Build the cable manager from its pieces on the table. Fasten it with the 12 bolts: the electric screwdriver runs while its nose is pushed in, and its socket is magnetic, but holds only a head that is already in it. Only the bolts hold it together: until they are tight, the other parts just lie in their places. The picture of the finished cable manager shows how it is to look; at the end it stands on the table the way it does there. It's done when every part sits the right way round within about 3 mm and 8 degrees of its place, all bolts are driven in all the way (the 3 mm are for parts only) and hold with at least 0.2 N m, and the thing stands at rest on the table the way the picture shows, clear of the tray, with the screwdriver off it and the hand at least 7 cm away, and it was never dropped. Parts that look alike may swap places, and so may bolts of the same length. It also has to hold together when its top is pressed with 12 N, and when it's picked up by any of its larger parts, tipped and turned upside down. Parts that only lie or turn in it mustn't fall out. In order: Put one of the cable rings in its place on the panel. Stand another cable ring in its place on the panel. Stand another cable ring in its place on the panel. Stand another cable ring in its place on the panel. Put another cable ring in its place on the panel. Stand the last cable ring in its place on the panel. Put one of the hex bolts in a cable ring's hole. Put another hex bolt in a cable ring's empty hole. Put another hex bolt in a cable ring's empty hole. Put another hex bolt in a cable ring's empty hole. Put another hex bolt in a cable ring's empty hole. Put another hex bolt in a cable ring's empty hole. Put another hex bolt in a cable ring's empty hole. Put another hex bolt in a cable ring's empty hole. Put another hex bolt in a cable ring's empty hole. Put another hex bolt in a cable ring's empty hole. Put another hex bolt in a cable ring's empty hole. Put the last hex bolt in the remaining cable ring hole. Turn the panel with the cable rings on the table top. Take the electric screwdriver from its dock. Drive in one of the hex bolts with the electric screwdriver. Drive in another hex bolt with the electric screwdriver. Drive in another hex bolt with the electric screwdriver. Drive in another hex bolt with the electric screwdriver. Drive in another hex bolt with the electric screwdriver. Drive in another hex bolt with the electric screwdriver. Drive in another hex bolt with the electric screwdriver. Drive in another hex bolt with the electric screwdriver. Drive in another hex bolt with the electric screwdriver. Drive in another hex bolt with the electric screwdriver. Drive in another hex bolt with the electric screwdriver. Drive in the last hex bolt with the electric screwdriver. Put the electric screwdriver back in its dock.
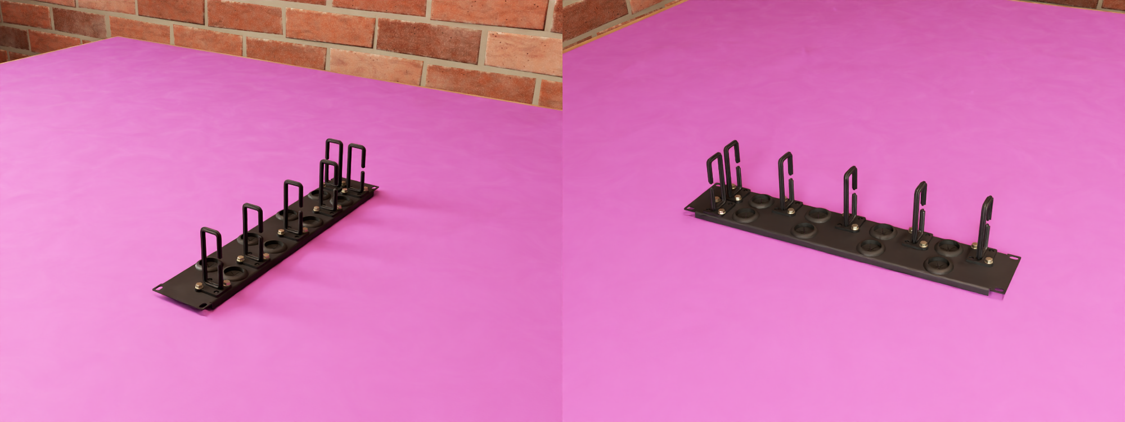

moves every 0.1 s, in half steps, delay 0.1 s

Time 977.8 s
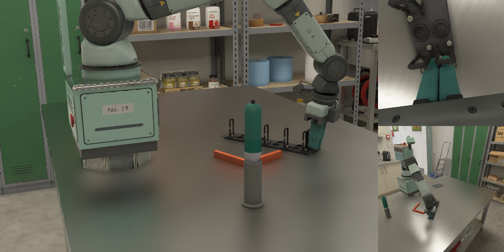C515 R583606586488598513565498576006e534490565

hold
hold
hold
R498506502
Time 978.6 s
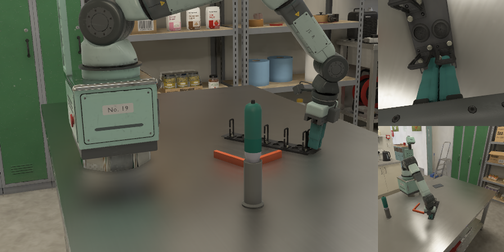C515 R583606586488598513565498576006e534490565

hold
hold
hold
hold
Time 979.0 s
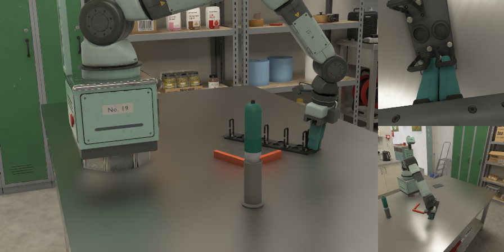C515 R582607586488598513565498576006e534490565

R500502502
hold
hold
R500500502500500500500
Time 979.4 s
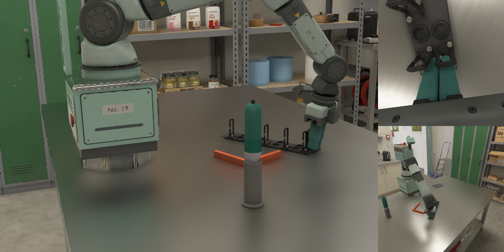C515 R582607586488598513565498576006e534491565

hold
hold
hold
hold
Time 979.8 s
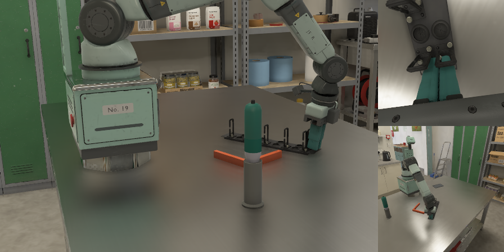C515 R582607586488598513565498576006e534491566

hold
hold
hold
hold
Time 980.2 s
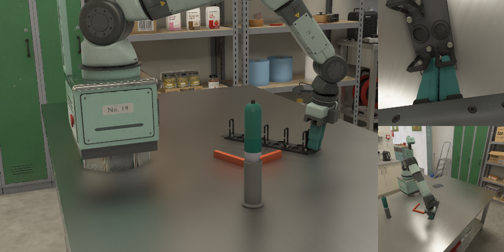C515 R582607586488598513565498576006e534491566

hold
hold
hold
hold
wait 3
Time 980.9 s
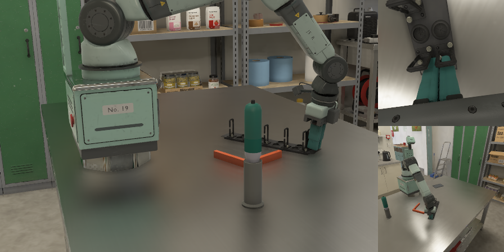C515 R582607586488598513565498576006e534491566

hold
hold
hold
hold
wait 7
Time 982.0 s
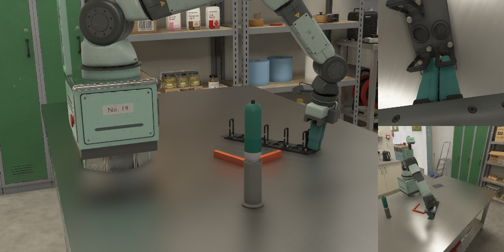C515 R582607586488598513565498576006e534491566

hold
hold
hold
hold
hold
